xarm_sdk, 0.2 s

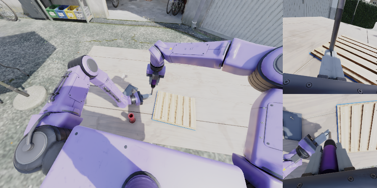R 484 21 999, 0 0 -100, 7 -100 0, 30. L 476 29 834, 49 -86 -12, -87 -50 0, 2. Base. Camera 116 15 1468, 49 11 -86, 22 -97 0
right.set_servo_cartesian([483.6, 21.0, 998.9, 179.8, 0.2, 4.0])
right.set_gripper_position(274)
left.set_servo_cartesian([476.1, 29.4, 834.1, 179.2, -83.2, -59.3])
left.set_gripper_position(16)
base.move(0.0, 0.0, 0.0)

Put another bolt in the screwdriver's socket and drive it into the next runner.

right.set_servo_cartesian([483.5, 21.1, 999.3, 179.9, 0.1, 4.0])
right.set_gripper_position(188)
left.set_servo_cartesian([476.2, 29.5, 834.0, 179.6, -83.3, -59.8])
left.set_gripper_position(179)
base.move(0.0, 0.1, 0.0)
